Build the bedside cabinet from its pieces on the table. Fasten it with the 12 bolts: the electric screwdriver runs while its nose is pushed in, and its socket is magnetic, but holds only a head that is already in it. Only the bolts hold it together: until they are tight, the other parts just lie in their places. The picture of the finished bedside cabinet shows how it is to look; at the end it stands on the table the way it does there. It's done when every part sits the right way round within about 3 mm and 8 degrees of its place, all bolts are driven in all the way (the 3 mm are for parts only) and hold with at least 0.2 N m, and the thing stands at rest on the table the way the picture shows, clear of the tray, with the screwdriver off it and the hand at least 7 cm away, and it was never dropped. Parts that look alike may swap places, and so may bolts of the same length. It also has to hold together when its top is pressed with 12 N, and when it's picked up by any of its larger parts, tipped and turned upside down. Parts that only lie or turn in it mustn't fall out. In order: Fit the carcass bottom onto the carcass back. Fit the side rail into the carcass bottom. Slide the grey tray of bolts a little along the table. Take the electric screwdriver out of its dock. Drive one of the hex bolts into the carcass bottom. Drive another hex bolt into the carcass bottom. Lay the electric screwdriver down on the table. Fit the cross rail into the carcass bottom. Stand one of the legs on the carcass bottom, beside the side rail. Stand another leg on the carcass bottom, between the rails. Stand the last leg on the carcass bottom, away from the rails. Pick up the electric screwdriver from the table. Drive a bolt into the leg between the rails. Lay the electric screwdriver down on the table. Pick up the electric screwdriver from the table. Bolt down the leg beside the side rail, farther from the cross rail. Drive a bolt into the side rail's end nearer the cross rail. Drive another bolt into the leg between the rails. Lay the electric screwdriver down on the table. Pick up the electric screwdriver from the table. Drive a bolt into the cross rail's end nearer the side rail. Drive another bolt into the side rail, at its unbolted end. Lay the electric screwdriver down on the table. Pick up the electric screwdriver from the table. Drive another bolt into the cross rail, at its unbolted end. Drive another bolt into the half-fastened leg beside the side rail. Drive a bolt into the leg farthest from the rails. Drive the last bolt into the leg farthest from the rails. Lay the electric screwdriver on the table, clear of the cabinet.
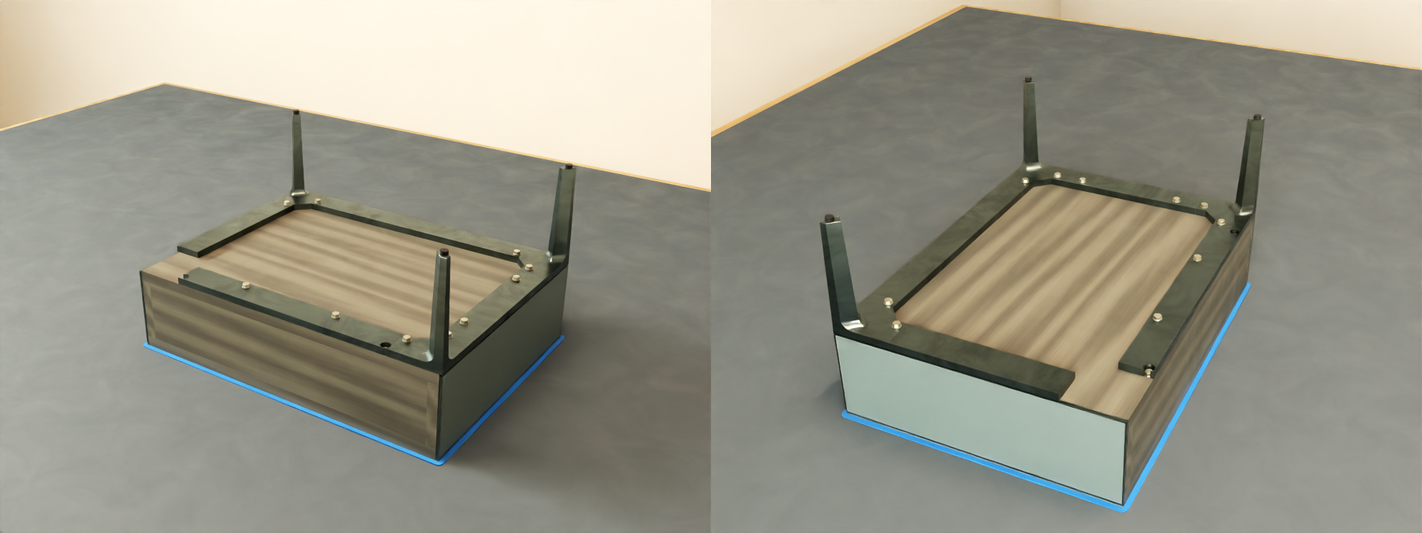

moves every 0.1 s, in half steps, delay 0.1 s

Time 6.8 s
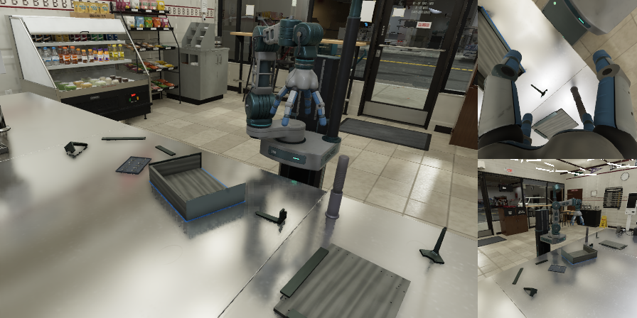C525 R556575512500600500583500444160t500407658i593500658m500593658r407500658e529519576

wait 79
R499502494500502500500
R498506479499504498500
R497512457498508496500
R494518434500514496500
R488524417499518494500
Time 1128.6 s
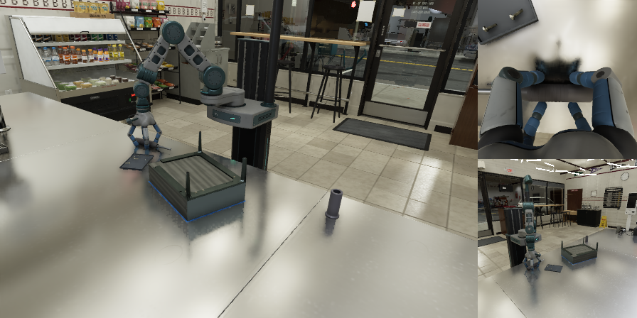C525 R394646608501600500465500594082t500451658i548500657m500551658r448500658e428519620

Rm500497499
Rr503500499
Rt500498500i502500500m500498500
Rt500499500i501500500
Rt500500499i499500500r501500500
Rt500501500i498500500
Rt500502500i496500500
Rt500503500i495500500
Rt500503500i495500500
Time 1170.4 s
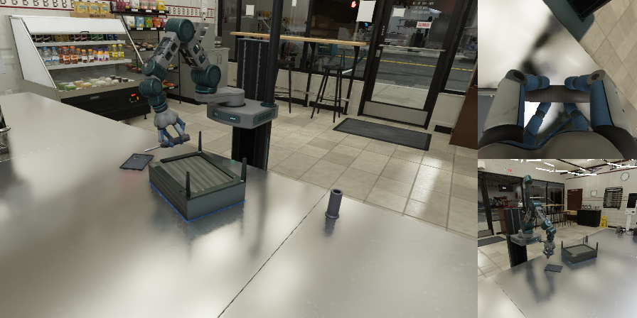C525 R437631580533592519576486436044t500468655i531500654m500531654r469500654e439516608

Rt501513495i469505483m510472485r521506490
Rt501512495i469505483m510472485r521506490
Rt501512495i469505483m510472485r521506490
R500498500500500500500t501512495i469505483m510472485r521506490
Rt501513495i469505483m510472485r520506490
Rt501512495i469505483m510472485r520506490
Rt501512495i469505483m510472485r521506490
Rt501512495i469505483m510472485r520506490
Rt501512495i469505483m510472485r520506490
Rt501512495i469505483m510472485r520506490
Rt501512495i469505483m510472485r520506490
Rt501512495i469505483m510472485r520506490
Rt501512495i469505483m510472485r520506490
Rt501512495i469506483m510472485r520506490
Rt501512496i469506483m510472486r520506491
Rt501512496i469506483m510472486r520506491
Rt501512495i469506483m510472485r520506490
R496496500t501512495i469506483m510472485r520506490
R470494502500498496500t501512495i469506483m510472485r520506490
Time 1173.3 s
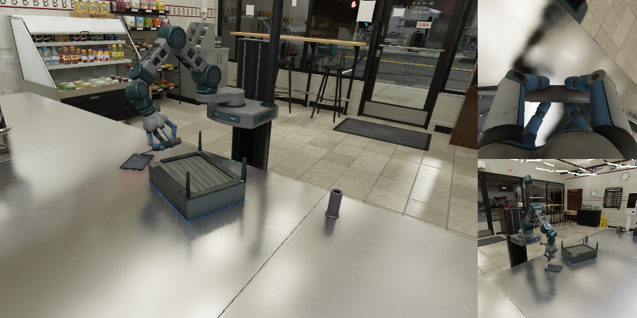C525 R429632572540590514564483425044t500468655i531500654m500531654r469500654e431523605

R500500496t501512495i469506483m510472485r520506490
R499498494t501512496i469506483m510472486r520506491
R498498492500502500500t501512496i469506483m510472486r520506491
R498500483499510498500t501512496i469506483m510472486r520506491
R496500473499520498500t501512496i469506483m510472486r520506491
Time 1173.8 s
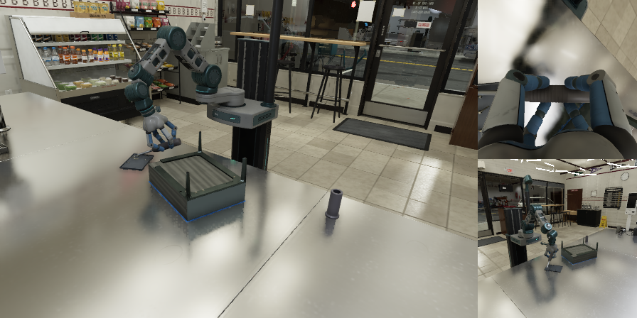C525 R429633570540591513563483424044t500468655i531500654m500531654r469500654e430525604

R494498470500522500500t501512496i469506483m510472486r520506491
R495498471500518500500t501512495i469506483m510472485r520506490
R498498479500514500500t501512495i469506483m510472485r520506490
R500496487499510498500t501512495i469506483m510472485r520506491
R500494496t501512496i469506483m510472486r520506491
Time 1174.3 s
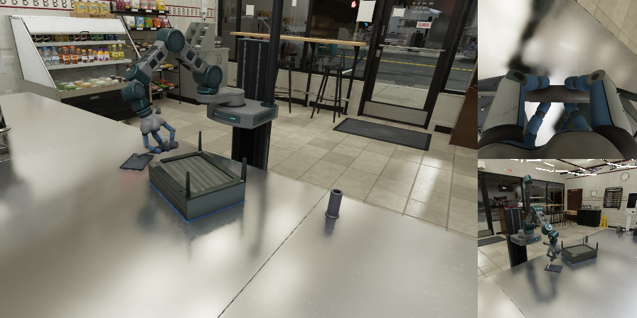C525 R428633563542591507550483415044t500468655i531500654m500531654r469500654e430527603

R501492502t501512495i469506483m510472485r520506490
R506488504501500502500t501512495i469506483m510472485r520506490
R515486504500500504500t501512495i469506483m510472485r520506490
R530490507500494504500t501512495i469506483m510472485r520506490
R543496514502486504500t501512496i469506483m510472485r520506491
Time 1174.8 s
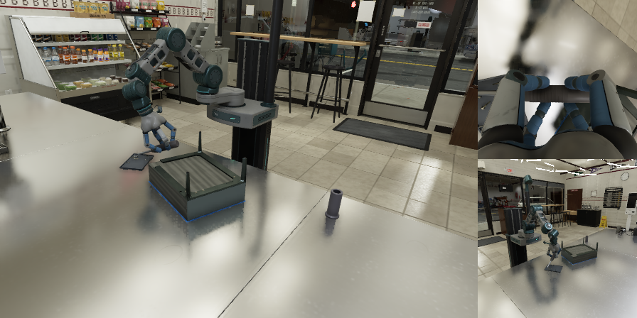C525 R430631563541591506548483414044t500468655i531500654m500531654r469500654e431524603

R550500520502482504500t501512496i469506483m510472485r520506491
R552500523502482504500t501512495i469506483m511472485r520506490
R552500523502484504500t501512495i469506483m511472485r520506490
R549498522502484504500t501512495i469506483m511472485r520506490
R532498515501488502500t501512495i469506483m511472485r520506490
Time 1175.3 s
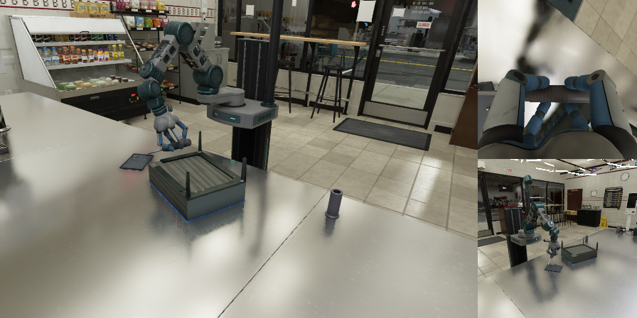C525 R442631568537592512561486422044t500468655i531500654m500531654r469500654e440519603

Rt501512496i469506483m511472485r520506491
Rt501512496i469506483m511472485r520506491
Rt501512495i469506483m511472485r520506490
Rt501512495i469506483m511472485r520506490
Rt501512495i469506483m511472485r520506490
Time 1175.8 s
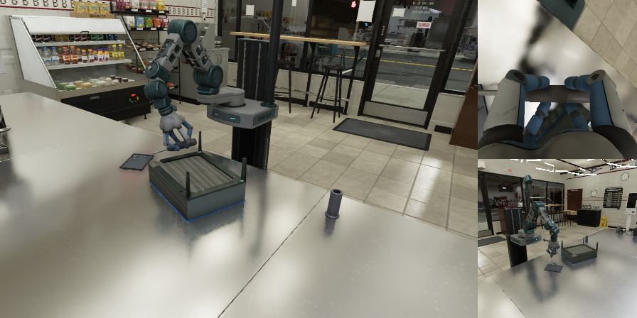C525 R446631570536592515565487425044t500468655i531500654m500531654r469500654e443517603

Rt501512495i469506483m511472485r520506490
R500500504500498500500t501512495i469506483m511472485r520507490
R499502507498494501500t501512495i469506483m511472485r520507490
R498502510498494501500t501512496i469506483m511472485r520507491
R500502509501496502500t501512496i469506483m511472485r520507491
Rt501512495i469506483m511472485r520507490
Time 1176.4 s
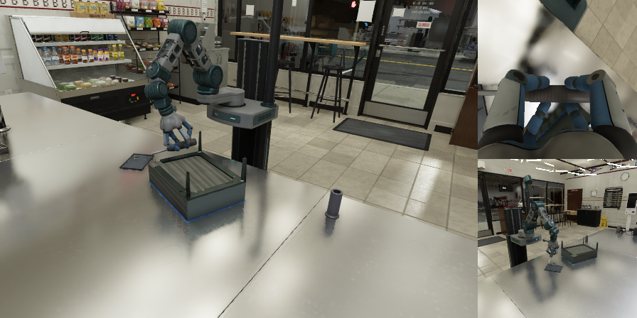C525 R446632572535592515567486427044t500468655i531500654m500531654r469500654e443517604

R501498502500498500500t501512495i469506483m511472485r520507490
Rt501512495i469506483m511472485r520507490
R498498501t501512495i469506483m511472485r520507490
Rt501512495i469506483m511472485r520507490
Rt501512496i469506483m511472485r520507491
Rt501512496i469506483m511472485r520507491
Rt501512495i469506483m511472485r520507490
Rt501512495i469506483m511472485r520507490
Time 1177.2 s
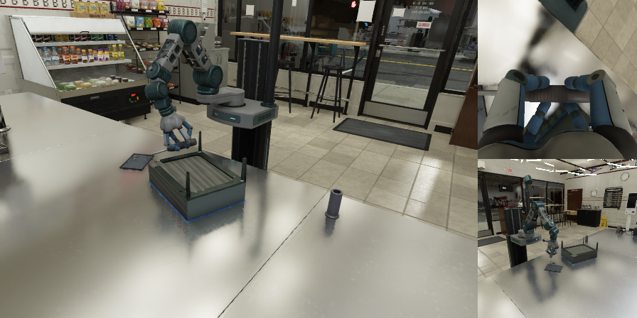C525 R446632572535592516568486428044t500468655i531500654m500531654r469500654e443517604

Rt501512495i469506483m511472485r520507490
Rt501512495i469506483m511472485r520507490
Rt501512495i469506483m511472485r520507490
Rt501512496i469506484m511472486r520507491
Rt501512496i469506483m511472485r520507491
Rt501512496i469506483m511472485r520507491
Rt501512495i469506483m511472485r520507490
Rt501512495i469506483m511472485r520507490
Rt501512495i469506483m511472485r520507490
Rt501512495i469506483m511472485r520507490
R494500501t501512495i469506483m511472485r520507490
R484502504500498500500t501512496i469506484m511472486r520507491
R482506504t501512496i469506484m511472486r520507491
R490510503500498500500t501512495i469506483m511472485r520507490
R497510499t501512495i469506483m511472485r520507490
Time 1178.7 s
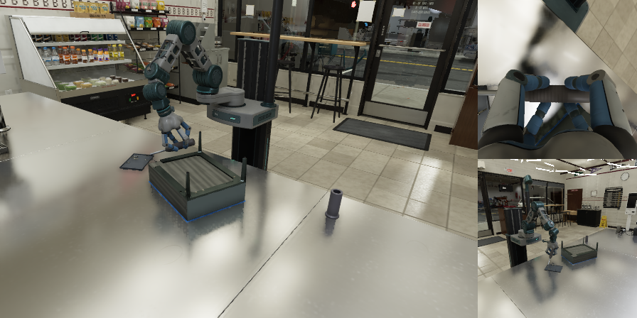C525 R444633573535592516568486428044t500468655i531500654m500531654r469500654e441518604

Rt501512495i469506483m511472485r520507490
Rt501512496i469506483m511472485r520507491
Rt501512496i469506483m511472485r520507491
Rt501512496i469506483m511472485r520507491
Rt501512496i469506483m511472485r520507491
Rt501512496i469506483m511472486r520507491
Rt501512496i469506483m511472486r520507491
Rt501512496i469506483m511472486r520507491
Rt501512495i469506483m511472485r520507490
Rt501512495i469506483m511472485r520507490
Rt501512496i469506483m511472486r520507491
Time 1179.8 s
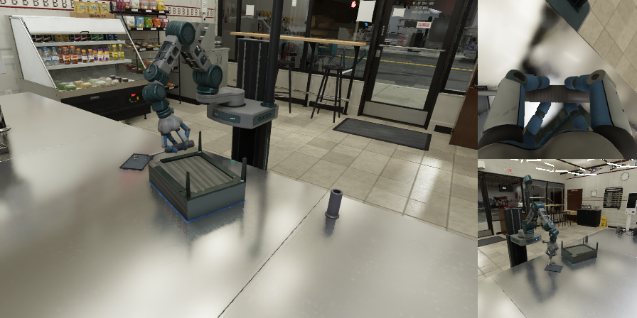C525 R443634573535592516569486429044t500468655i531500654m500531654r469500654e441519603

Rt501512496i469506483m511472485r520507491
Rt501512496i469506483m511472485r520507491
Rt501512496i469506483m511472486r520507491
R497500504500496500500t501512496i469507483m511472486r520507491
R495500503t501512496i469507483m511472486r520507491
R493500499t501512495i469507483m511472485r520507491
R494500496t501512495i469507483m511472485r520507491
R493500495500502500500t501512496i469507483m511472486r520507491
R493500490499506498500t501511496i469507483m511472485r520507491
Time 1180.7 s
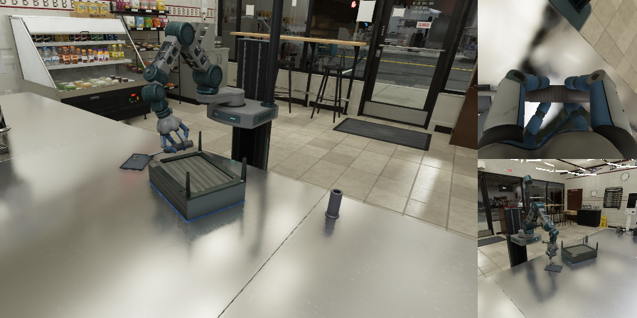C525 R442635573534592517570487430044t500468655i531500654m500531654r469500654e440519603

R492500488499508498500t501511496i469507483m511472485r520507491
R492500488500508500500t501512496i469507483m511472485r520507491
R493500490500508500500t501512496i469507483m511471485r520507491
R494500492t501512496i469507483m511472486r520507491
R496500497501502497500t501512496i469507483m511472486r520507491
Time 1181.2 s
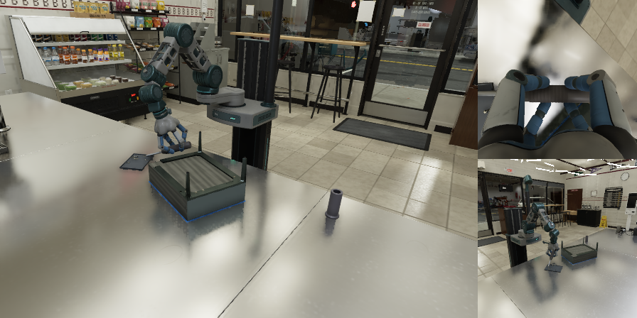C525 R440635570535593514565487425044t500468655i531500654m500531654r469500654e439521602

R500500500t501512496i469507483m511472485r520507491
Rt501511496i469507483m510471485r520507491
Rt501511496i469507483m510471485r520507491
Rt501511496i469507483m511471485r520507491
Rt501512496i469507483m511471485r520507491
Rt501512496i469507483m511471485r520507491
Rt501511496i469507483m511471485r520507491
Rt501511496i469507483m511471485r520507491
Rt501511496i469507483m511471485r519507491
Rt501511496i469507483m511471485r519507491
Rt501511496i469507483m511471485r519507491
R497500499t501511496i469507483m511471485r519507491
R491500500500502500500t501511496i469507483m511471485r519507491
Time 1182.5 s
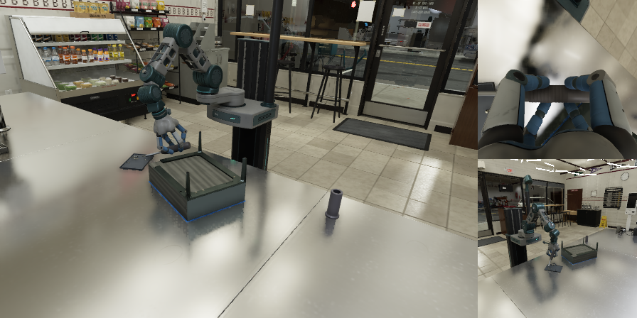C525 R440635569536592515565487425044t500468655i531500654m500531654r469500654e438521602

R487498502t501511496i469507483m511471485r519507491
R487498502498500501500t501511496i469507483m511472485r519507491
R487500502t501511496i469507483m511472485r519507491
R488500499500500500500t501511496i469507483m511472485r519507491
R490498498t501511496i469507483m511472485r519508491
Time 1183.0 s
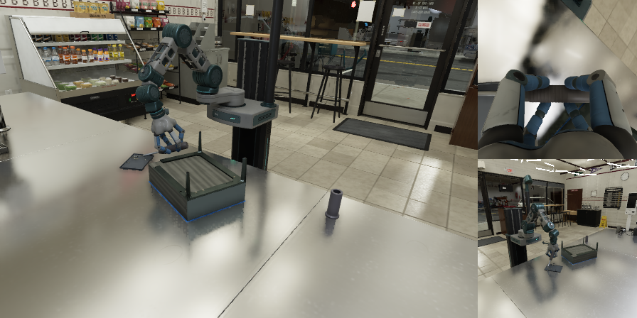C525 R436635570534593514565487425044t500468655i531500654m500531654r469500654e437521602

Rt501511496i469507483m511472485r519508491
Rt501511496i469507483m511472485r519508491
Rt501511496i469507483m511472485r519508491
Rt501511496i469507483m511472485r519508491
Rt501511496i469507483m511472485r519508491
Rt501511496i469507483m511472485r519508491
Rt501511496i469507483m511472485r519508491
Rt501511496i469507483m511472485r519508491
Rt501511496i469507483m511472485r519508491
Rt501511496i469507483m511472485r519508491
Rt501511496i469507483m511472485r519508491
R498500501t501511496i469507483m511472485r519508491
R494500501t501511496i469507483m511472485r519508491
R488498499t501511496i469507483m511471485r519508491
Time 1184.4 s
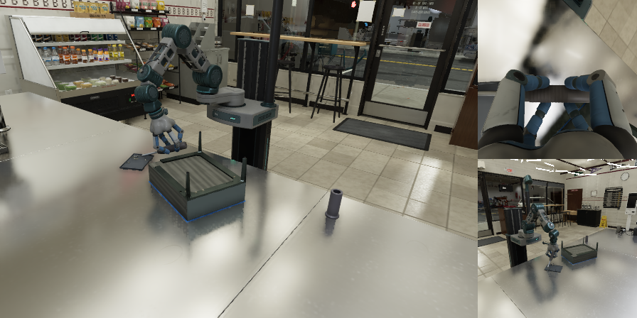C525 R435635570534593514565488425044t500468655i531500654m500531654r469500654e437522602

R485498501t501511496i469507483m511472485r519508491
R485500501t501511496i469507483m511472485r519508491
R485500501t501511496i469507483m511472485r519508491
R486500498t501511496i469507483m511472485r519508491
R490500498t501511496i469507483m511471485r519508491
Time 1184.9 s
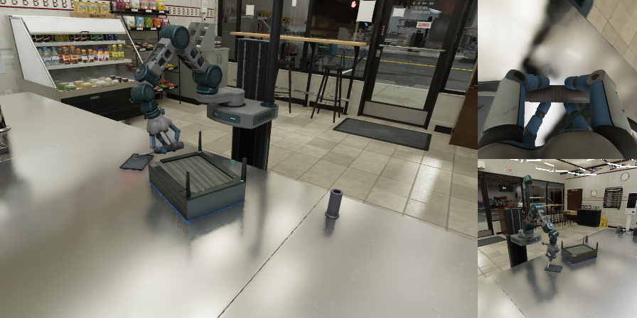C525 R432635569534593514565488425044t500468655i531500654m500531654r469500654e435523602

R496500500t501511496i469507483m511471485r519508491
Rt501511496i469507483m511472485r519508491
Rt501511496i469507483m511472485r519508491
Rt501511496i469507483m511471485r519508491
Rt501511496i469507483m510471485r519508491
Rt501511496i469507483m511472485r519508491
Rt501511496i469507483m511472485r519508491
Rt501511496i469507483m511471485r519508491
Rt501511496i469507483m510471485r519508492
Rt501511496i469507483m511472485r519508491
Rt501511496i469507483m511472485r519508491
Rt501511496i469507483m511471485r519508491
R496498502t501511496i469507483m510471485r519508492
R491498500t501511496i469507483m511472485r519508491
R488496499501500497500t501511496i469507483m511472485r519508491
